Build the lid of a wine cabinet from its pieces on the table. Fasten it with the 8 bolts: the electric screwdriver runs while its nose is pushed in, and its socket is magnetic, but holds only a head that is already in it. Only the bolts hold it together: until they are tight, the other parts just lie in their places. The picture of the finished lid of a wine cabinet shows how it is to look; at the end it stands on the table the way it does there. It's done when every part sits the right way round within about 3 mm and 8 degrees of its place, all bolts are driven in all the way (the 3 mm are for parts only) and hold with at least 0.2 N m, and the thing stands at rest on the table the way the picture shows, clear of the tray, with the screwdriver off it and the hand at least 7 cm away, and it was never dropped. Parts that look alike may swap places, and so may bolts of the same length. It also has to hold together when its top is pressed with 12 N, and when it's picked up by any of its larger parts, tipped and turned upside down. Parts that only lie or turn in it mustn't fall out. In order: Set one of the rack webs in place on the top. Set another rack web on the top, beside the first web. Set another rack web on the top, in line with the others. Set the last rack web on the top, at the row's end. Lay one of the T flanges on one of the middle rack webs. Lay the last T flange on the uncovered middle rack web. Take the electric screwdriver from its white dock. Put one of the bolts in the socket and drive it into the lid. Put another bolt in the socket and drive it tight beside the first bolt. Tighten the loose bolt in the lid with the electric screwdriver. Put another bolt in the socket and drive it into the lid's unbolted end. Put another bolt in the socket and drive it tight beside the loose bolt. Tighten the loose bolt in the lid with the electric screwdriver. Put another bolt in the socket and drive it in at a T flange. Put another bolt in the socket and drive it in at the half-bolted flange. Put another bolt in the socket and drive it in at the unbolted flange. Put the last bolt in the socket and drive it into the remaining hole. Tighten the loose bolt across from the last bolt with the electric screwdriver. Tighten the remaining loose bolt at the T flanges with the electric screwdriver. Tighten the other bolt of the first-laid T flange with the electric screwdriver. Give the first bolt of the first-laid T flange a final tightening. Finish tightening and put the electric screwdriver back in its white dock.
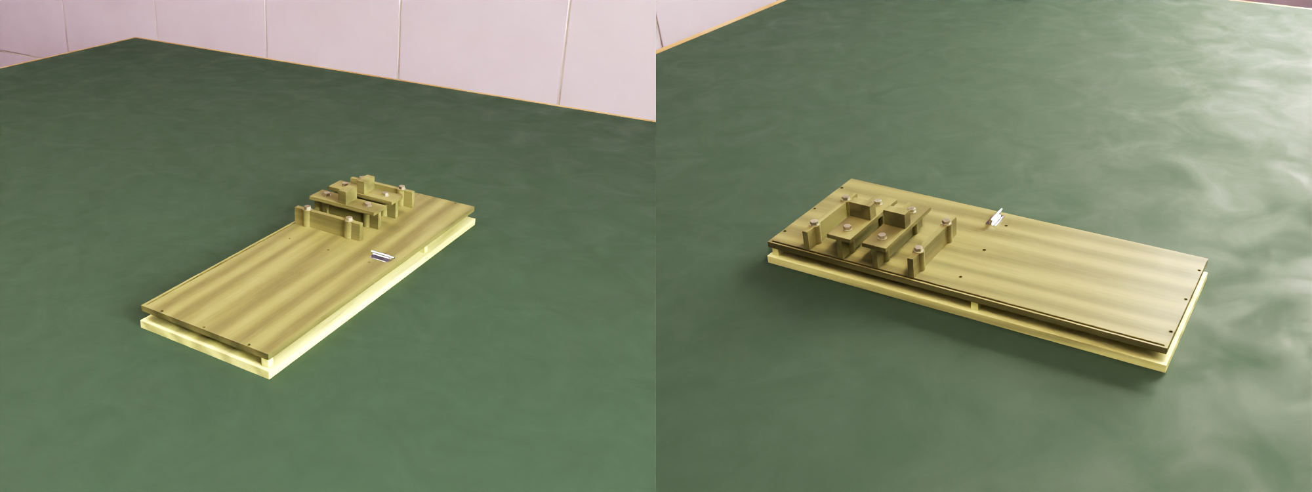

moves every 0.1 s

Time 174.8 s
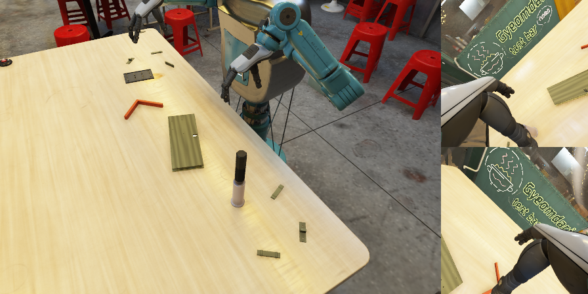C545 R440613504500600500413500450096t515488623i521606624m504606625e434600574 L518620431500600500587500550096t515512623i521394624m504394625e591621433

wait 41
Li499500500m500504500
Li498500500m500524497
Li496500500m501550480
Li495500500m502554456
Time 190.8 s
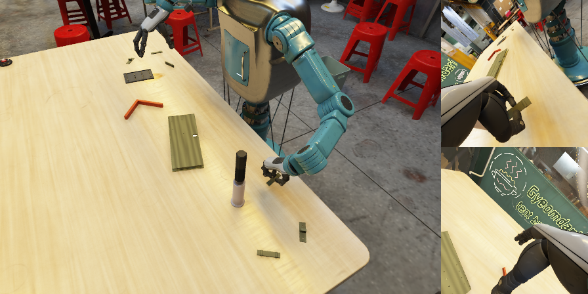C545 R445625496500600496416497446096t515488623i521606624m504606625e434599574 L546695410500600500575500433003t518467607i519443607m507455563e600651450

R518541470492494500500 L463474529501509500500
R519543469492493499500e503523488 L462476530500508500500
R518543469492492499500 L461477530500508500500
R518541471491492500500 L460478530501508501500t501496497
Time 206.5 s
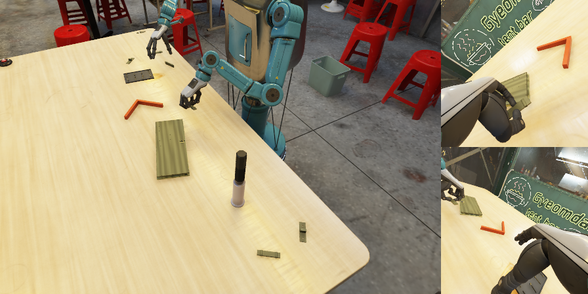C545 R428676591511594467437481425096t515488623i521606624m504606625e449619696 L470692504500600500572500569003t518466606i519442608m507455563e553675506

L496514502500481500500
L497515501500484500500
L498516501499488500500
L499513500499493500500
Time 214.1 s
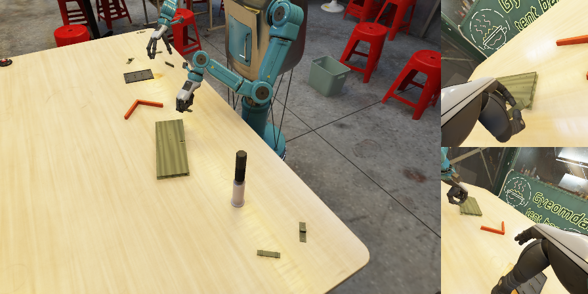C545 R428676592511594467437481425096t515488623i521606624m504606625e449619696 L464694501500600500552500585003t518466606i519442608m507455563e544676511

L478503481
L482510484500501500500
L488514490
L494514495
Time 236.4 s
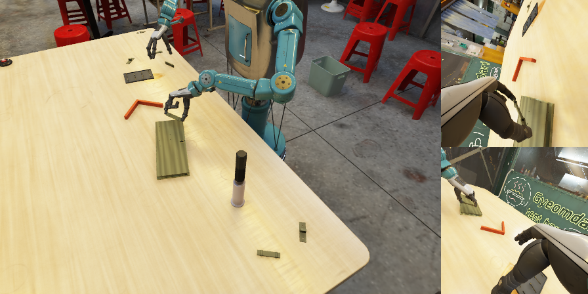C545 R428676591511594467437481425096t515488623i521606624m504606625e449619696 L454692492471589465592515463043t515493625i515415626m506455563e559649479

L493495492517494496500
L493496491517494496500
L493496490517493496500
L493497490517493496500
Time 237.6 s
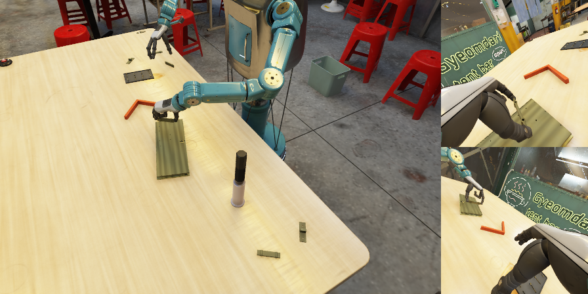C545 R428676591511594467437481425096t515488623i521606624m504606625e449619696 L446690483489595530599511501043t515493625i515415626m506455563e546646479

L495503492517493497500
L495504492517493496500
L496506492516493496500
L497508494516494496500
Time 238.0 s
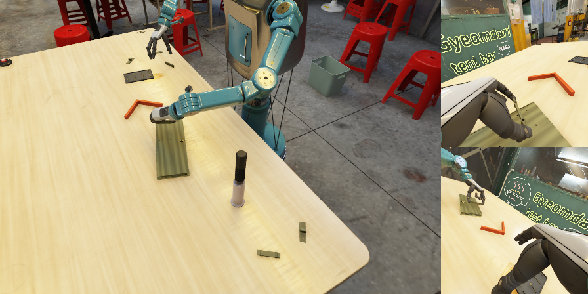C545 R428676592511594467437481425096t515488623i521606624m504606625e449619696 L444692480489585551599504513043t515493625i515415626m506455563e540647482

L498510495513495497500
L499512498509496498500
L499510499
L500505500501499499500
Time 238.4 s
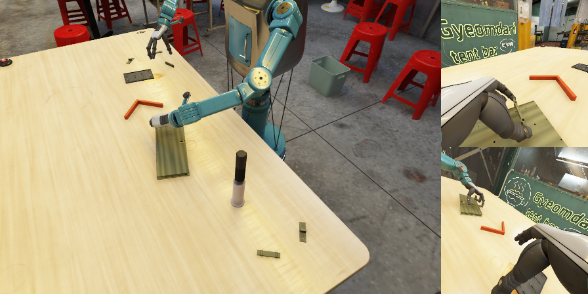C545 R428676591511594467437481425096t515488623i521606624m504606625e449619696 L444696480489579560598500518043t515493625i515415626m506455563e536648485

hold
hold
hold
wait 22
L500503500499500500500
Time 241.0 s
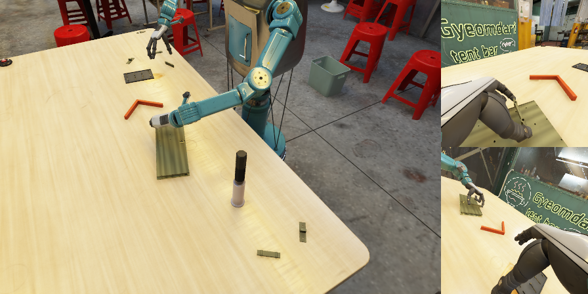C545 R428676591511594467437481425096t515488623i521606624m504606625e449619696 L444695480489579560598500518043t515493625i515415626m506455563e536648485

L500508501496500499500
L500511501496500499500
L501510501497500499500
L501508500
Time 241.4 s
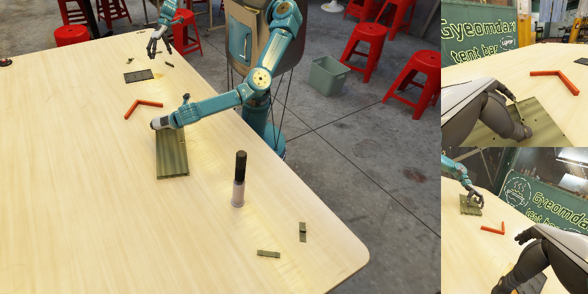C545 R428676592511594467437481425096t515488623i521606624m504606625e449619696 L444699480490582556598499518043t515493625i515415626m506455563e536649486

L500503500500500500500
hold
hold
L500500500
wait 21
L500501500
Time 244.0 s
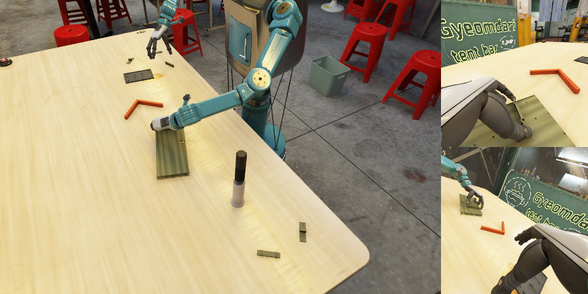C545 R428676591511594467437481425096t515488623i521606624m504606625e449619696 L444700480490582556598499518043t515493625i515415626m506455563e536649486

L499502500
hold
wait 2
Lt501491500
hold
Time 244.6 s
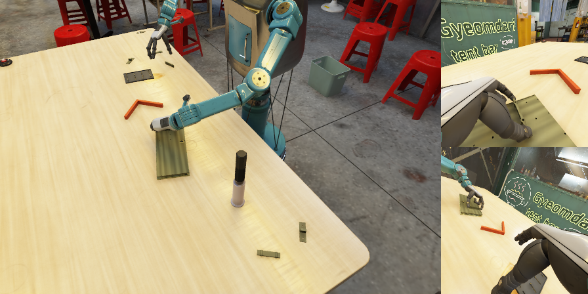C545 R428676591511594467437481425096t515488623i521606624m504606625e449619696 L444701480490582556598499518043t516493625i515415626m506455563e535649486

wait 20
Lt500494500i500506500
Lt500498500i500502500
Lt500501500i500499500
Lt500501500i500499500
Lt500502500i500498500
Lt500502500i500498500
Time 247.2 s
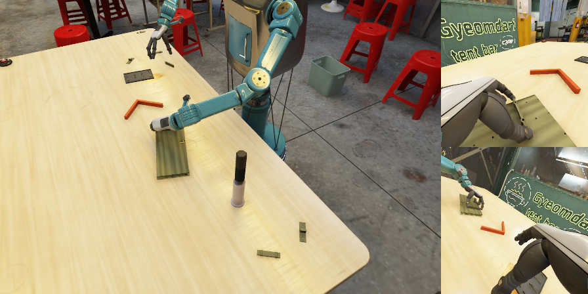C545 R428676591511594467437481425096t515488623i521606624m504606625e449619696 L444701480490582556598499518046t516495625i515412626m506455563e535649486

Lt500504500i500496500
Lt500503500i500496500m500501503
Lt500503500m500501507
Li500498500m500502507
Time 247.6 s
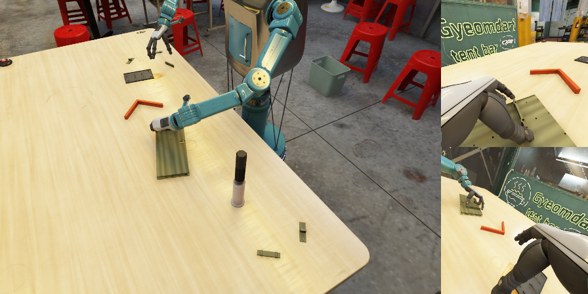C545 R428676591511594467437481425096t515488623i521606624m504606625e449619696 L444701480490582556598499518051t516499625i515408626m506456568e535649486

L500499499m500500506
L500493499m500500505
L500486500
L500482500
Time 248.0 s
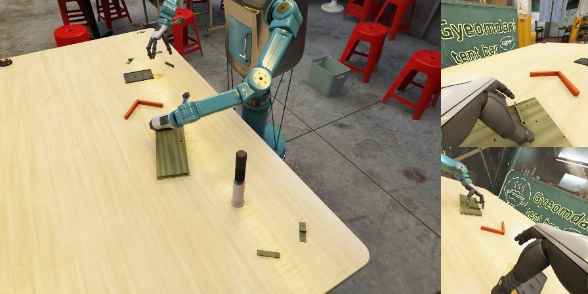C545 R428676591511594467437481425096t515488623i521606624m504606625e449619696 L444697480490582556598499518052t516499625i515407626m506457573e536648485

L500481500m500500501
L500487500
L500495500
hold
hold
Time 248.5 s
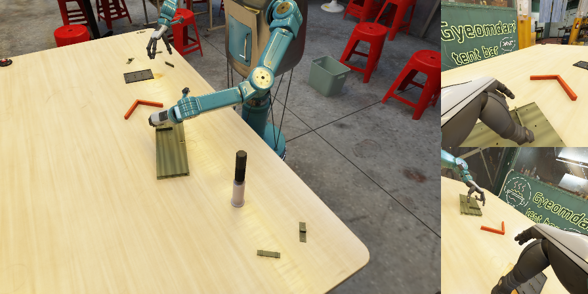C545 R428676591511594467437481425096t515488623i521606624m504606625e449619696 L444693480490582556598499518052t516499625i515407626m506457574e538647484

hold
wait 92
Ri498500500m500488501
Ri496500500m500457488
Ri495500500m501442464
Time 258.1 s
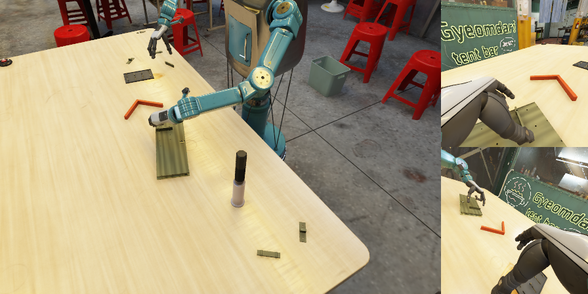C545 R428676591511594467437481425087t515488623i518605624m504575620e449619696 L444693480490582556598499518052t516499625i515407626m506457574e538647484

Rm502457455
Ri498500500m502481466
hold
Rm500498493
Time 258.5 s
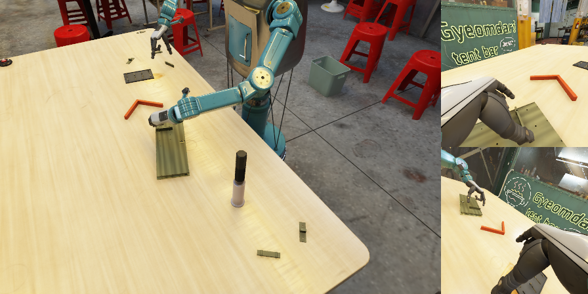C545 R428676591511594467437481425072t515488623i516605624m506544578e449619696 L444693480490582556598499518052t516499625i515407626m506457574e538647484

Rm500499495
Rm500500497
hold
R499500500
R497500500501499502500
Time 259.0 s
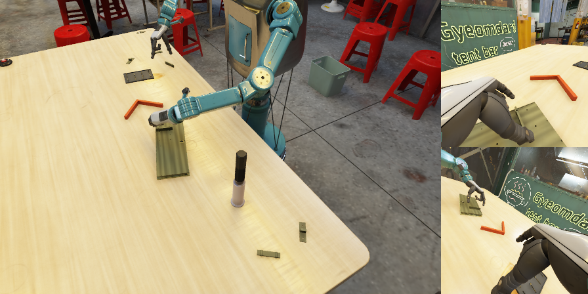C545 R428676592511594467437481425072t515488623i516606624m506544575e449619696 L444693480490582556598499518052t516499625i515407626m506457574e538647484

R494500500502498504500
R492500501504497505500e499505498
R490499501505497506500
R488500502505496507500e499508497
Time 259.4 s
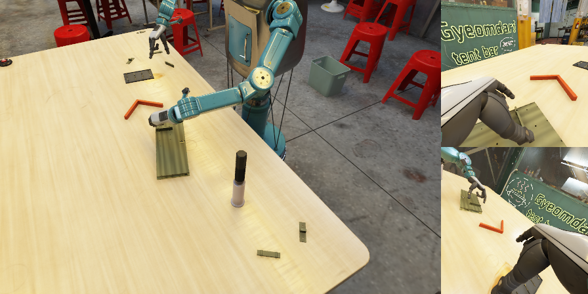C545 R425676592506596472441480422072t515488623i516606624m506544575e449620695 L444693480490582556598499518052t516499625i515407626m506457574e538647484

R485499502506495509500e500510497 Le500496498
R484500504507494509500e500512497
R482499506508494510500e500511496
R481499508509493510500e500513496
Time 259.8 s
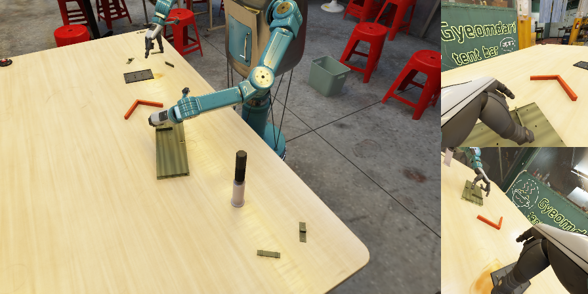C545 R418676594495598481450481416072t515488623i516606624m506544575e449625694 L444692480490582556598499518052t516499625i515407626m506457574e538646483

R481499510510492509500e501514497
R482499512510491508500e503516497
R482500515510490508500e504516498
R483501520510489507500e506517499
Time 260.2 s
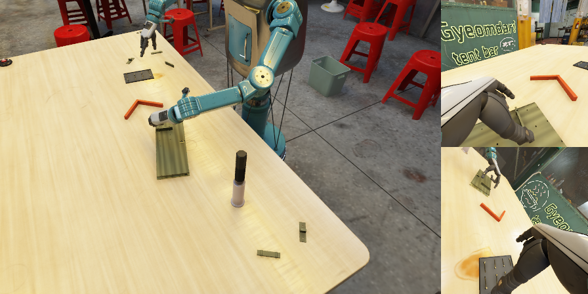C545 R409675599484599494463488408072t515488623i516606624m506544575e450631693 L444692480490582556598499518052t516499625i515407626m506457574e538646483

R484502523509488505500e507519500
R486502526509488504500e509519502
R488504529508487504500e511519502
R490504533507486504500e513518504
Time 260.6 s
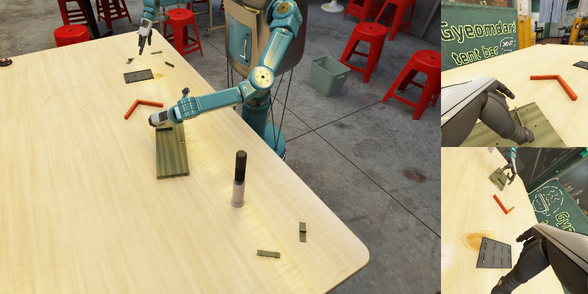C545 R403676610478598502481498402072t515488623i516606624m506544575e453639693 L444693480490582556598499518052t516499625i515407626m506457574e538646483

R492505536505486503500e514517505
R494506538504486502500e515516505
R496506538503486502500e516515505
R499506540502486502500e517513506
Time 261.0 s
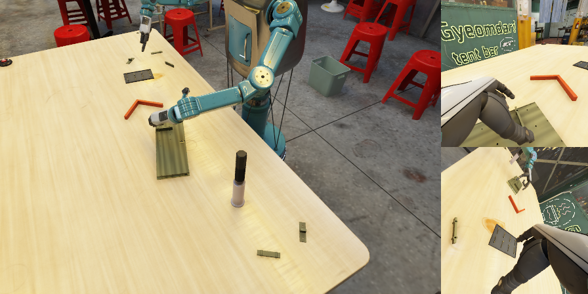C545 R400679626474597502501503400072t515488623i516606624m506544575e460645696 L444692480490582556598499518052t516499625i515407626m506457574e538646483

R501506540501487502500e517512507
R502505539500488503500e517510508
R504504537499489503500e516508508
R505503535498489503500e516506507
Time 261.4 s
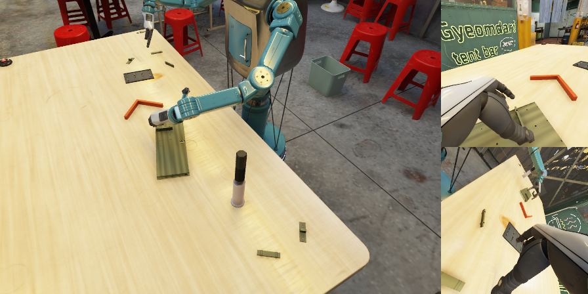C545 R401681642471596497519502402072t515488623i516606624m506544575e467650699 L444693480490582556598499518052t516499625i515407626m506457574e538646483

R506502532498490503500
R506502529498492503500e513504506
R505501525499494503500
R505501520499495503500
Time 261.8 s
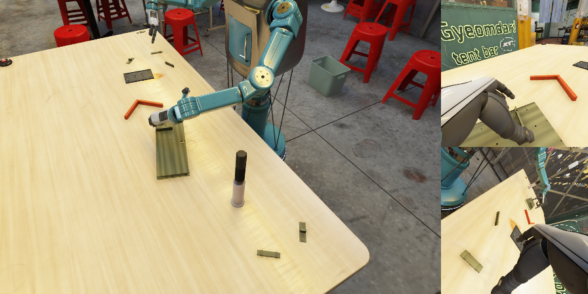C545 R404682654467594490531500405072t515488623i516606624m506544575e473652702 L444693480490582556598499518052t516499625i515407626m506457574e538646483

R504500515499496502500
R503500510499497502500
R501500505
hold
